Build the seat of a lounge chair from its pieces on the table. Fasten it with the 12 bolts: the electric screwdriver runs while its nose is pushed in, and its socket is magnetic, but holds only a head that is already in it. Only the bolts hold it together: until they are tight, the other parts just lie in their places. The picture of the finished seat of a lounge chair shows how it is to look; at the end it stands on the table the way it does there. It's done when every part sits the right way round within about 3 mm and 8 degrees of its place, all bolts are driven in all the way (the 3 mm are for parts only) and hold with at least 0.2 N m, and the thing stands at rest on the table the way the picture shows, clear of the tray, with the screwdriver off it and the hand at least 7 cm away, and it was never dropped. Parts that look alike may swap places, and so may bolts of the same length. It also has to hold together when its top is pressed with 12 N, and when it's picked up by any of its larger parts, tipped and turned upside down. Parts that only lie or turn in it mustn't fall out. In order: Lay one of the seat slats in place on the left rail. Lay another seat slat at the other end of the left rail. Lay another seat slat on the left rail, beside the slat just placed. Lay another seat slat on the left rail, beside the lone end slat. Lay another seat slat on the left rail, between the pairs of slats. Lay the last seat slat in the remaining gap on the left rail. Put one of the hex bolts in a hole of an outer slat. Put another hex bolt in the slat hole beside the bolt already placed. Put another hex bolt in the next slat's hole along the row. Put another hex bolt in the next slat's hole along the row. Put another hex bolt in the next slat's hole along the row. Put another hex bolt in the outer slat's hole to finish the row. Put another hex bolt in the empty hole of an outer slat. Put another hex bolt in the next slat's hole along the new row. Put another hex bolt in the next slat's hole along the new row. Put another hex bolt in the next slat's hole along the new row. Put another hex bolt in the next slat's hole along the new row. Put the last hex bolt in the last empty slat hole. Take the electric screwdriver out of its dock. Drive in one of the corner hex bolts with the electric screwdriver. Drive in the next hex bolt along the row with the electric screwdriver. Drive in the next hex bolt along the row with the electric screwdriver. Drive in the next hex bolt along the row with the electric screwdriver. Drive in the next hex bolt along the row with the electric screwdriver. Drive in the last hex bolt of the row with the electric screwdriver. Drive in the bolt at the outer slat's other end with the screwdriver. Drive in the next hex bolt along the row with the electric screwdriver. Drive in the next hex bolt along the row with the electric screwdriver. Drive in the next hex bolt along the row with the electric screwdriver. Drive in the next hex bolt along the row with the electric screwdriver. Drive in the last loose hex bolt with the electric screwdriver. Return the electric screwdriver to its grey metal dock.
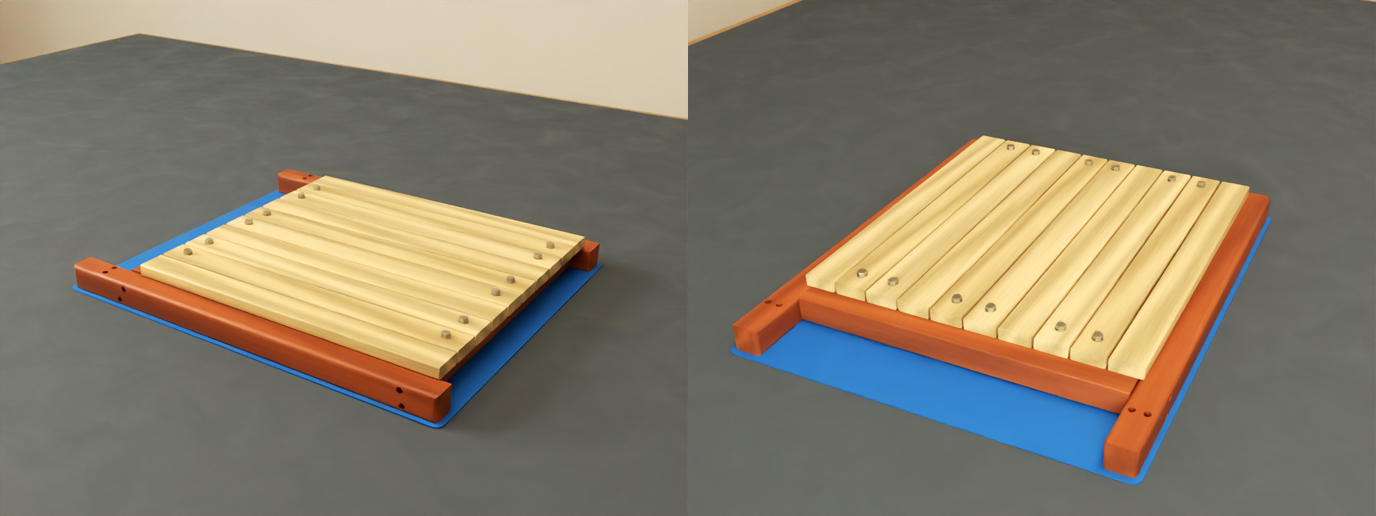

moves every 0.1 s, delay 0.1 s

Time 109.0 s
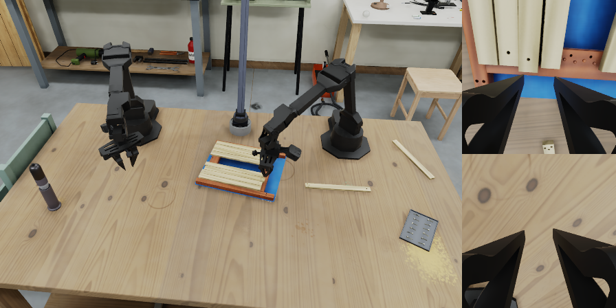C541 R403715478493600500426495433028 L529736492499600496535504594020

L505512494
L495508497499500502500
L489504500
L486500502
L484496503
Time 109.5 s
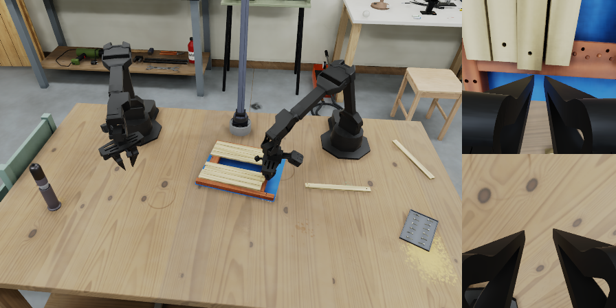C541 R403715478493600500426495433028 L531742491500600496535503594010

L484493503
L486492502
L488492502
L488492502
L489492502
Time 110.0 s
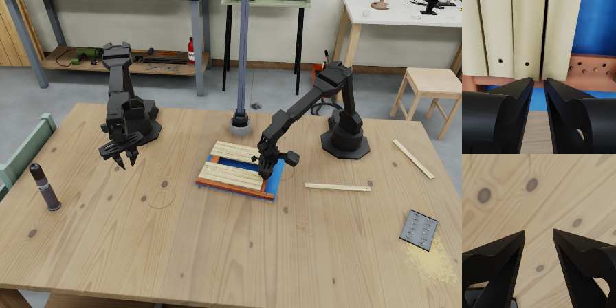C541 R403715478493600500426495433028 L528742492500600496535503594010

hold
L489491502
L492488501498501504500
L495484500498501504520
L495477498498501505500
L494469496497501506532
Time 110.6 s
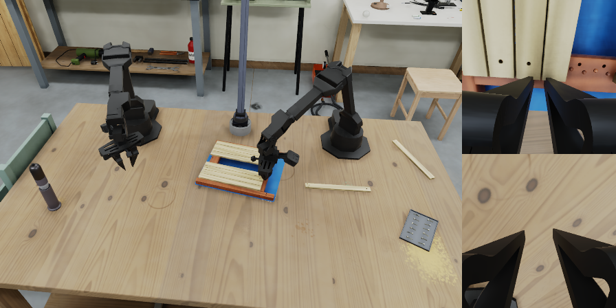C541 R403715478493600500426495433028 L528742492500600496535504594015

L494464498
L493464499497500505517
L493468499
L492472499
L492476499
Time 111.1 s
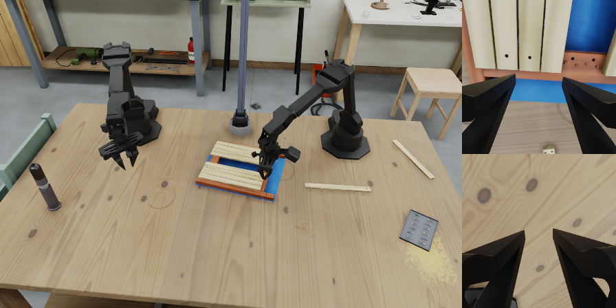C541 R403715478493600500426495433028 L528737492499600496535504594046

L492478499
hold
hold
hold
hold
hold
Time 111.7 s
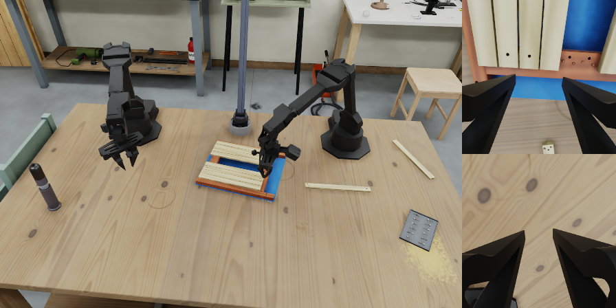C541 R403714478493600500426495433028 L528735492499600496535504594046

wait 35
L495483498
L503485497498500503500
L514485495
L530485491498499502500
L544483484498497502500
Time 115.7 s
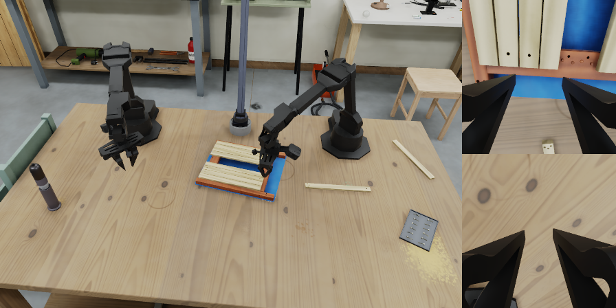C541 R403714478493600500426495433028 L530735492499600496536504593046

L556481479498496502500
L565481476498496502504
L569483477498496501500
L571486480498495501500
L570489484498495501500
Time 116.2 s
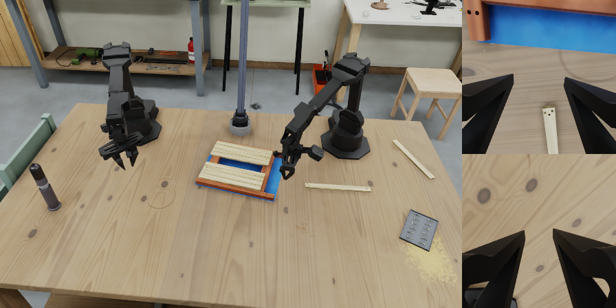C541 R403714478493600500426495433028 L553732485500600496532504595050

L570491486498495501500
L571493490498495501500
L572494493498495501506
L572496497498495501500
L572498500499494500500
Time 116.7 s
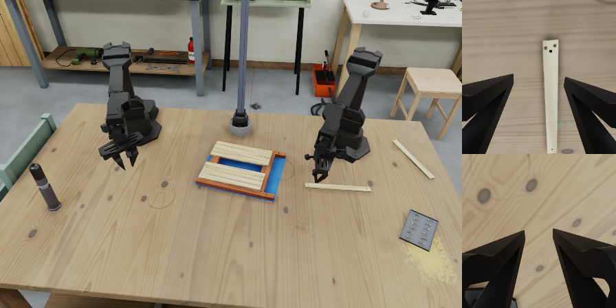C541 R403714478493600500426495433028 L582731481502600496527503596055

L571501502499494500500
L569505503499494500500
L564509503499494500500
L556513502500494500500
L542511499
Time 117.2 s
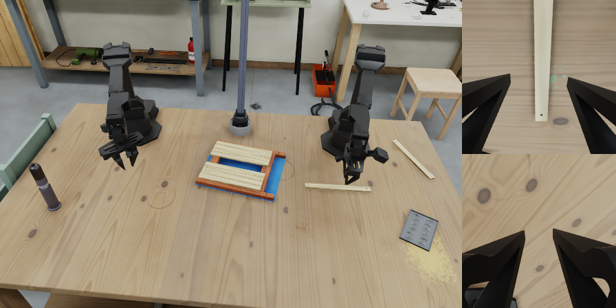C541 R403714478493600500426495433028 L609735483503600498520502598056

L528507497
L515505497
L506502498500499500500
hold
hold
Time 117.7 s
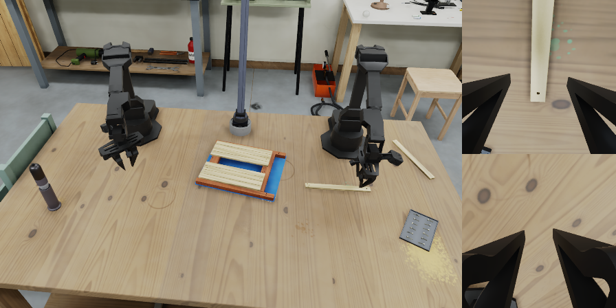C541 R403714478493600500426495433028 L618737483503600498517502599056

hold
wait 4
L497500498
L492502499499499500494
L483506499499500501500
L474511500499501501493
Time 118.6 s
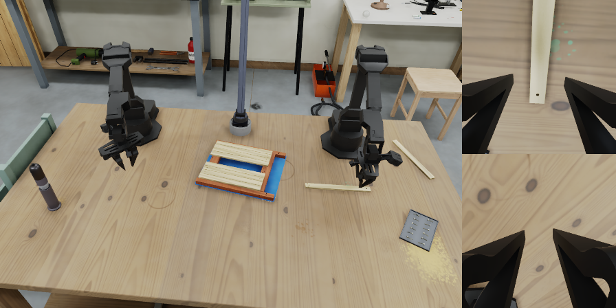C541 R403714478493600500426495433028 L617738482503600498516502599050

L469515501499501501500
L467518502499500501491
L472517503
L478516503499500501500
L486512502
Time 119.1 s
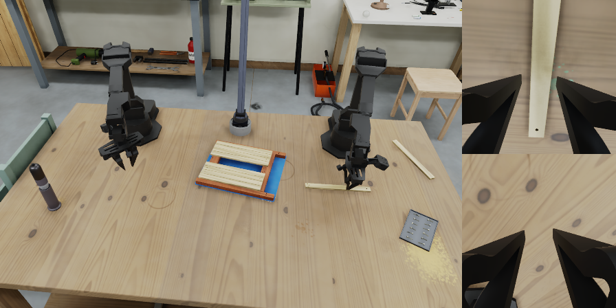C541 R403714478493600500426495433028 L606745483502600497516502599034

L493509501
L496505500
L498503500
hold
hold
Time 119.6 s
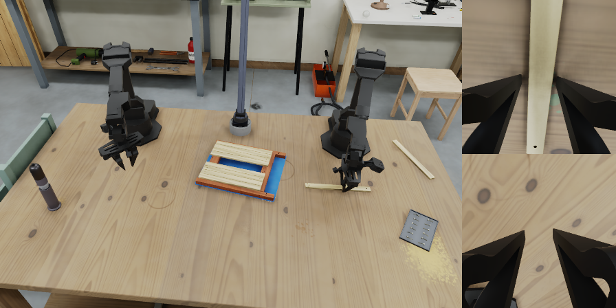C541 R403714478493600500426495433028 L605748483502600497516503599034

hold
L498499500500500500479
hold
hold
hold
hold
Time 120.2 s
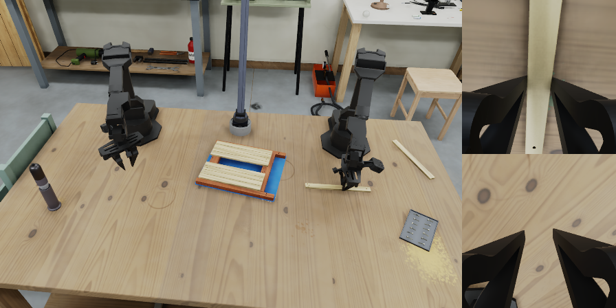C541 R403714478493600500426495433028 L605748484502600497516502599020

hold
L498499499499500500490
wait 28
L498498499
R500492497 L498493496498500501500
R500491497497500499500 L496487492497500501500
R502490498 L492478492498500503500
R505488499496498498500 L486469491499500505500
R513486501494496496500 L476460493501500508500
R524482502491494493504 L465455495504500512500
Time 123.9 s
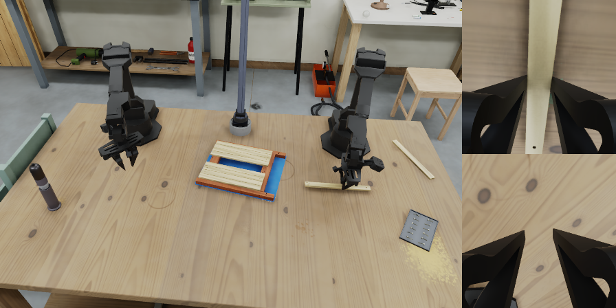C541 R403714478494600500426495433028 L603744483500600499515501599020

R541478502488491488500 L452454497508502517500
R555474500485488484504 L442457498511503521500
R566468496483486481500 L435458498511504524500
R572463492481485480503 L431460499512505525500
R574461492481486479500 L430460498511506527500
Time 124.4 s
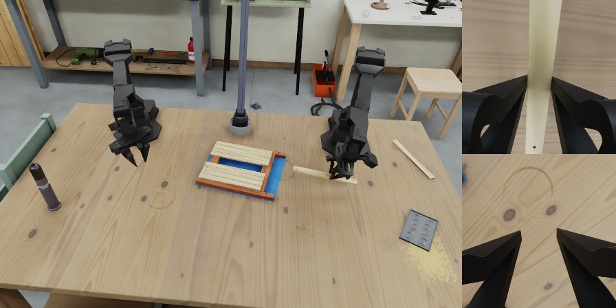C541 R420709478511598487435497424038 L585730484478596514518490598020

R574460492481487478504 L429460498510507528500
R574462493483488478500 L429459496508507530500
R573463494484489479500 L429457496508507530500
R572461495484489479500 L430456495507507531500
R572459495484490479506 L431454494507506532500
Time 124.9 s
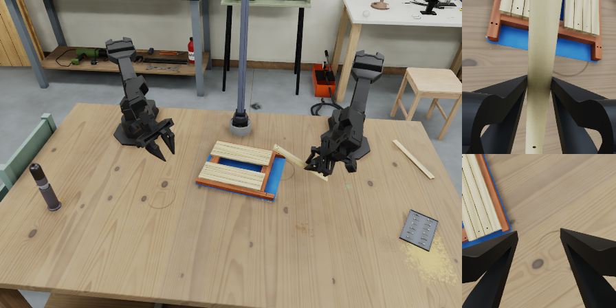C541 R448700476540588473448498415042 L559716483447579530531485594020

R572459495485491478500 L433453493506506534500
R572458497486492478503 L435451493506505535500
R571456499487493478500 L436450492506504537500
R571454500487494478505 L437448492507503538500
R570454499488495478500 L439448489508503540500
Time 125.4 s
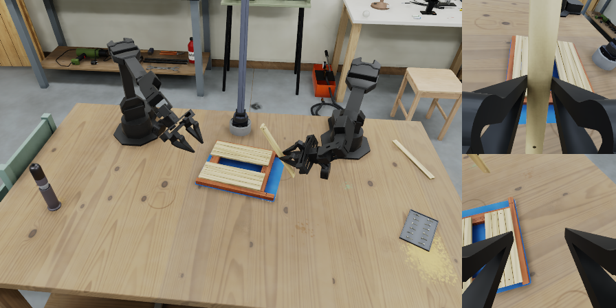C541 R472689475562571467456496410051 L537703481423550540542492590020

R569456498488496479500 L443448487510502542500
R564462495490497482500 L449452485511501543500
R558470493492498485500 L456457483512500543500
R549480491495499489500 L466468483513500540500
R539487489496499492500 L475479484512500536500
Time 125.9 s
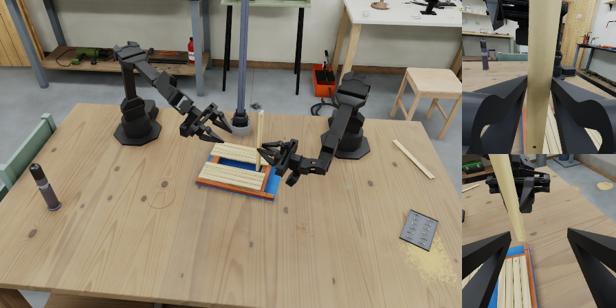C541 R499678474579549463460495408056 L514687475411493545545503589020

R529491490 L484488487510499528500
R519490493 L491492490507499520500
R512488496 L495492494
hold
hold
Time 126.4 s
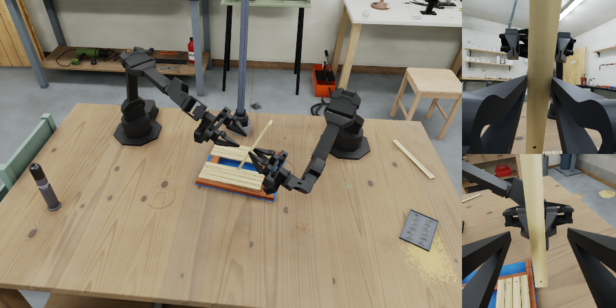C541 R508679471581546463461495408056 L509687471417463542543504590020

hold
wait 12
R505486500
R508487499498500497490
R512488497
R516490495498500497482
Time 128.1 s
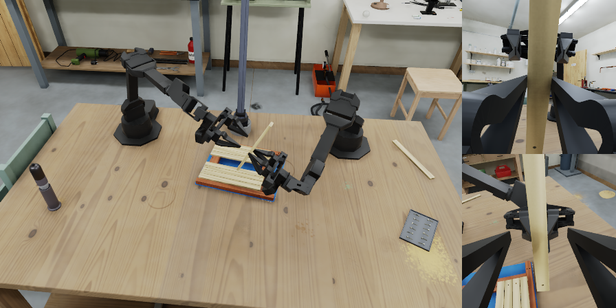C541 R508680470581545463461495408056 L509687470417462541543504590020

R518491495
R519491495498500498476
R517490496
R514489498
R510488499
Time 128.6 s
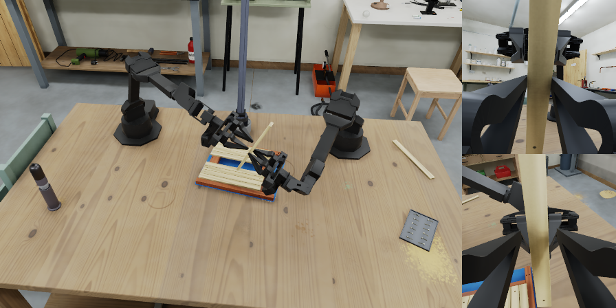C541 R514682467581545463460496408032 L509687470417462541543504590020

R507487500
R505486501
hold
hold
hold
hold
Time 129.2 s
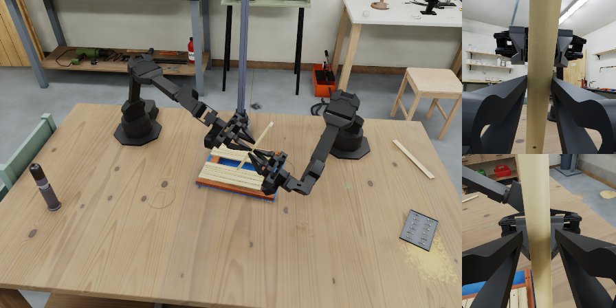C541 R516682467581546463461495408032 L509687470417462541543504590020

hold
hold
hold
hold
hold
hold
hold
hold
R502484502
R501482501498500497500
R499480501
R499479501
R499479500497500497481
hold
hold
L500489501498500503500
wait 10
L500489501498500503519
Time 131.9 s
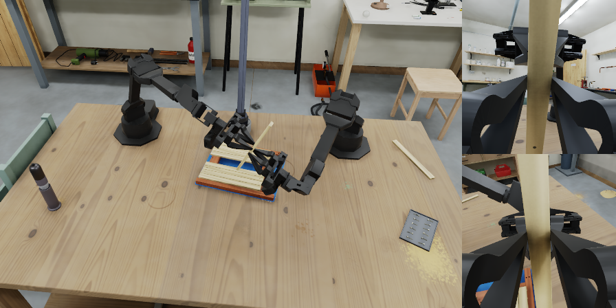C541 R516682467581546463461495408021 L509687470417461541543504590020

hold
hold
hold
hold
hold
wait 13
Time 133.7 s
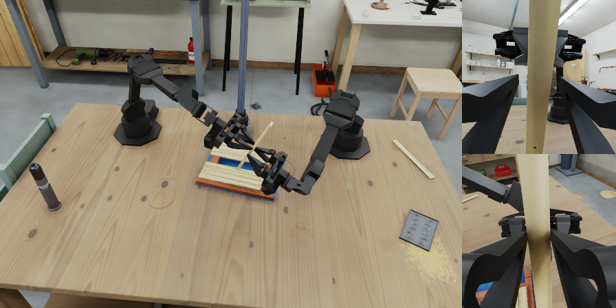C541 R516682467581546463461495408021 L509687470418461541543504590039

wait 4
L503492498
R499479501 L508495495499500502500
R497477501 L515499492
R495474501497501496500 L523502489500499501500
R491472503 L532498492502500498500
R488471506497500497500 L540491498505501495500
R488472514498498499500 L546483509511503489500
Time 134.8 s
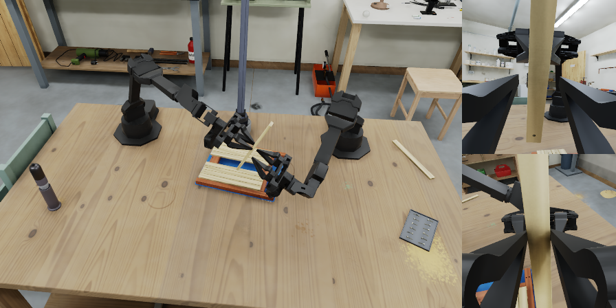C541 R515683467581546463461496408021 L515691468417462540544500590039

R491478522500496502500 L550476518517504484500
R499495531504493507500 L552481522523504478500
R507514537507491512500 L552489522527503474500
R512529544509489517500 L551496519529501471500
R513540547511489520500 L549500515529499470504
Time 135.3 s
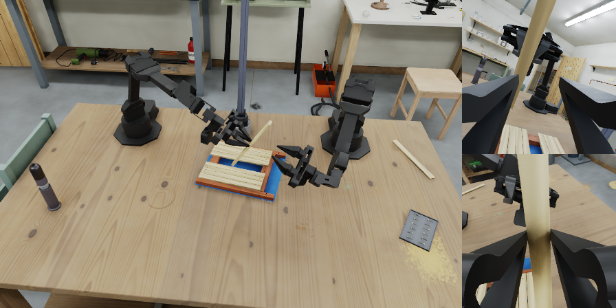C541 R514686476578557472467498405021 L533690474410474535543459580039

R508547546511490524500 L548504512530496470500
R502548543510492526500 L547507510530494470500
R496548540509494528500 L547510509531492471500
R491548538507496530500 L547512508531490472500
R485548537506498532500 L547513507532488472500
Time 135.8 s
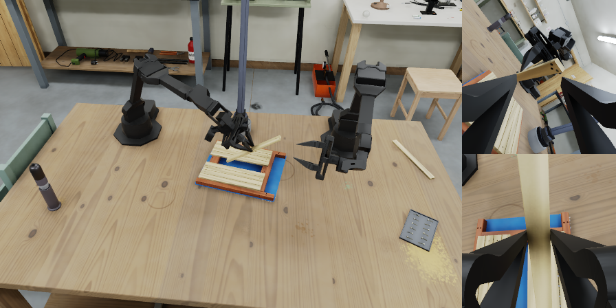C541 R514710493553584492478505403021 L552695478403500524512414550043

R480546536504499534500 L548514506532485473500
R477542532501501533500 L548515505532483474500
R476537527499502531500 L548516505532481475503
R479528520498502525500 L549517505532478476500
R483519514498501518500 L550518505533476476500
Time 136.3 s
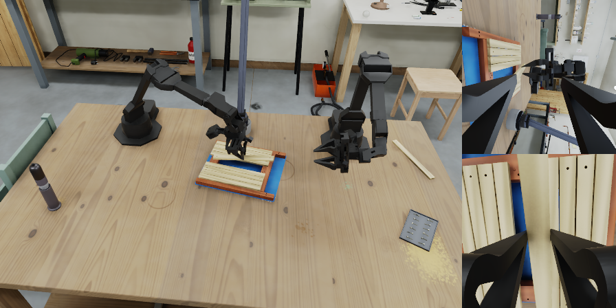C541 R505731507509600498475500403021 L570703480405528511472404500046

R489508507498501511500 L552519505533474477500
L554519505532472478500
R499497501 L555519505532469479500
L555517505531467480500
L556516507531465481500
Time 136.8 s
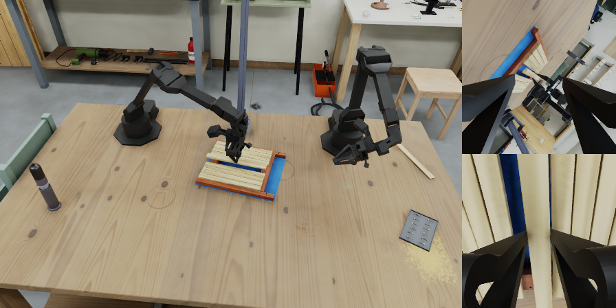C541 R500737509495600497474495403021 L591712482416554497457431442046

L557516509531463482504
L560516511530461483500
L562515511529459484500
L563514512528457484500
L563513513528455484500
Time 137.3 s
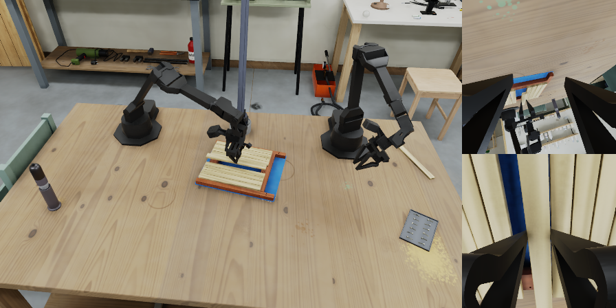C541 R500737509495600497474495403021 L613720486436576488489475404050

L565511514526453484500
L569509515524451484500
L571508517522450484500
L573509519521449485505
L574509519519449484500
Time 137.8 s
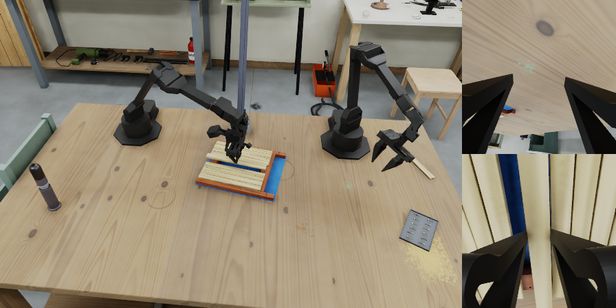C541 R500737509494600497474495403021 L639726493462591487553510416050

L574508520517450484500
L575508521515451485500
L575507521513452485500
L576506520511454485500
L574506518509458485500
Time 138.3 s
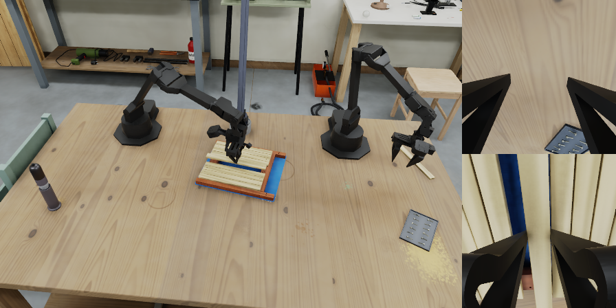C541 R500737509494600497474495403021 L666731503487599493596511474055

L571506513507465487500
L566506508505471488500
L555505503503479491500
L542503499501487493500
L528500497500493495500
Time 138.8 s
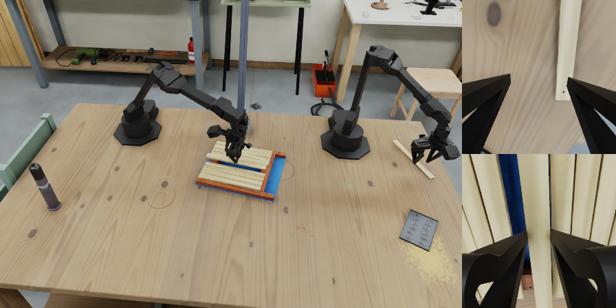C541 R500737509494600497474495403021 L689736508502600501598497518055

hold
hold
L508494498
hold
hold
hold
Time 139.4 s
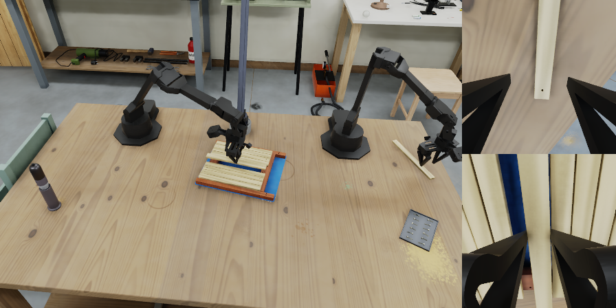C541 R500737509494600497474495403021 L693736508504600502598495521055

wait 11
R504493500
R507494500
R509496499
R510497497498500498500
R509500497498500499500
R507502499
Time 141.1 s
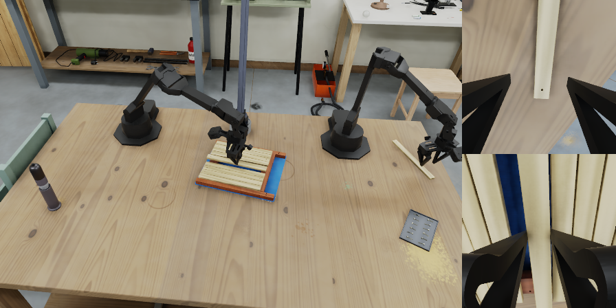C541 R501739508493600497474495403021 L693736508504600502598495521055

R506502500
R506499500
R505497501
hold
hold
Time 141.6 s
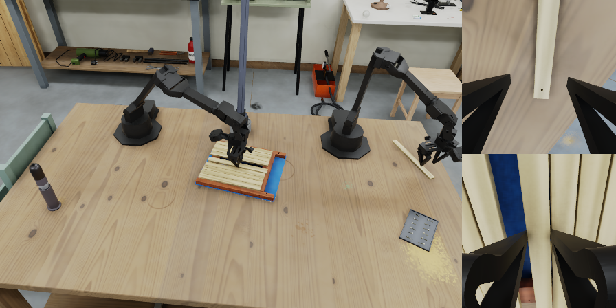C541 R502741508493600496474495404021 L693736508504600502598495521055

R503495501
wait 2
R503492501
R504488499499500497500
R504486499498500497515
hold
R505484498498500496506
R504482497
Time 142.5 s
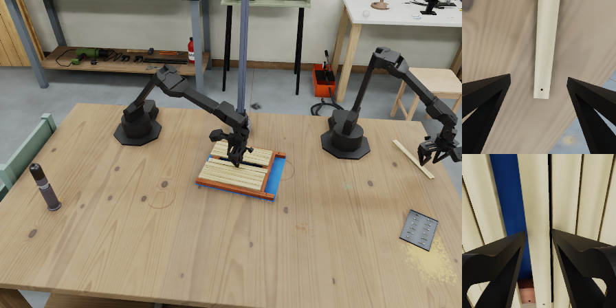C541 R502741508493600496475495403035 L693736508504600502598495521055

R504478496
R504473496497500495500
R504469496
R505467496
R504469497
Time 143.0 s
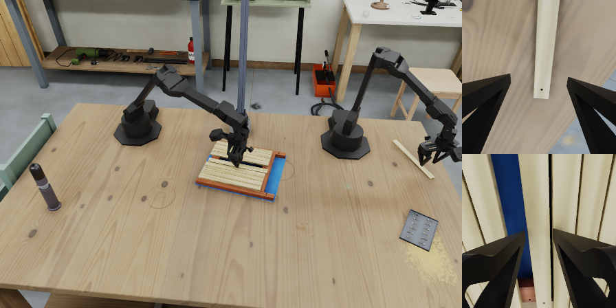C541 R502740508494600496474494403027 L693736508504600502598495521055

R504472497
R505474496
hold
hold
hold
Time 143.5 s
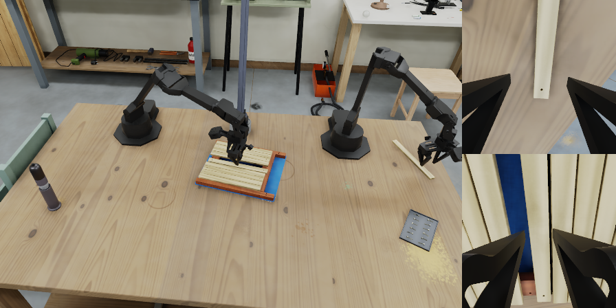C541 R501738509494600496474494403027 L694736508504600502598495521055

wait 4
R503478496 L503494499499500498500
R497479494498501496500 L496492500499502498500
R488479491 L485488500499507498500
R476478486498503497500 L470483500499515498500
R465475480498505496500 L457480497500524498500
R455471474498507496500 L446479494500534499500
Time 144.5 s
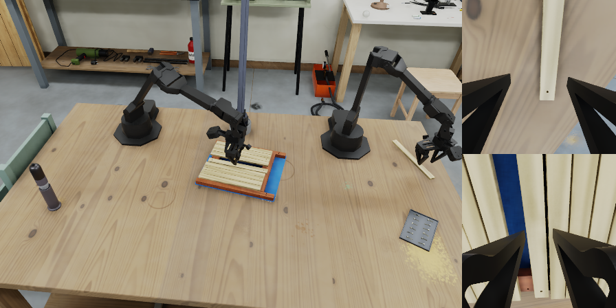C541 R497737507494600496473495404027 L688734508505600502599495513055

R448469469498508496500 L439479492501544499500
R444468467498509497500 L438479490501552499500
R441468467498510497500 L439481488501557499500
R440469470498510497500 L442483487501561499500
R438469473498510497500 L444485486501563499500
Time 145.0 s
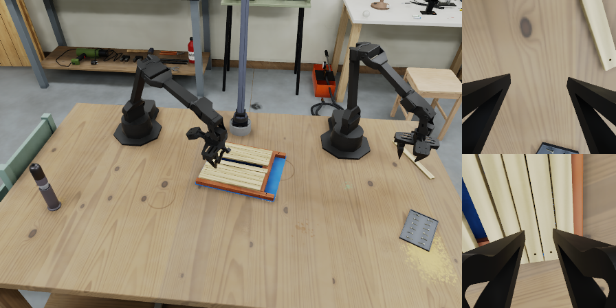C541 R476731496493600497463495407027 L665728505505600501586496449055

R437470475498510497500 L446487485501564499500
R436471478498510497500 L448489484501564499497
R436472480498510498500 L449490485501564499500
R435473483498511498500 L450491485500564499500
R436473485498511498500 L450490483499563498500
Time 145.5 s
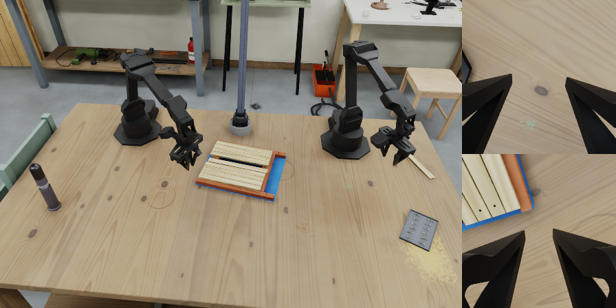C541 R451725487494600498450495413027 L644724498505600499513498401052

R435474488497512498500 L450490482499563498500
R435475489497512498500 L449492483499563499500
R435476491497512499500 L448492483500564499500
R435477492498512499500 L448493484499564499500
R436478491498512499500 L445494485499564499500
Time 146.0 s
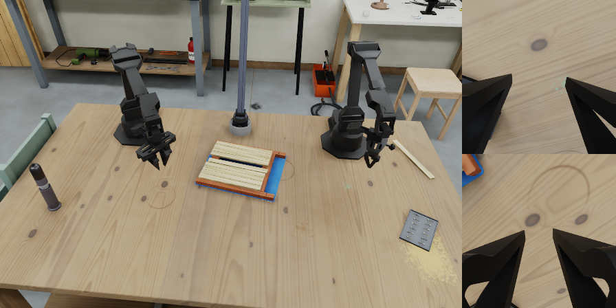C541 R426719483494600499437495422027 L624723493504600497431501428052

R441477489497511499500 L443495486499563499500
R450479488496510499500 L440496488499563499500
R463484489497508499500 L436497491499564499500
R475489490498505499500 L433498493498564499493
R486490491 L431498496498564499500
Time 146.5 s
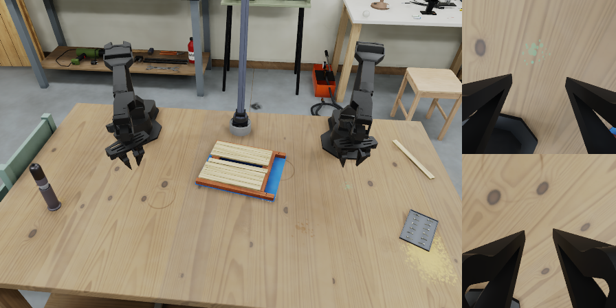C541 R405715479494600501427496432027 L602724490502600496400503510052

L430499499498563500500
L428501503498561500500
L427502505498558500500
L426503508498556500500
L426504509498554500500
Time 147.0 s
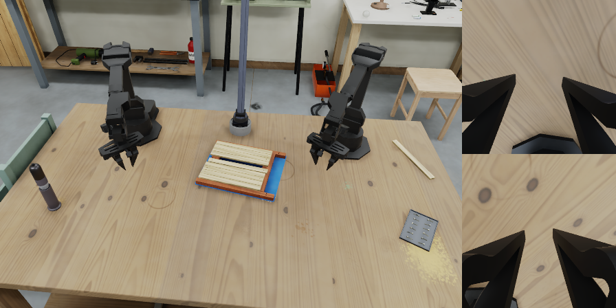C541 R403715478494600501426496433027 L575726492500600496443504582045

L427505510498550500500
L427507510498547501500
L427508509498542501500
L428508508498538501500
L433507506499531501500
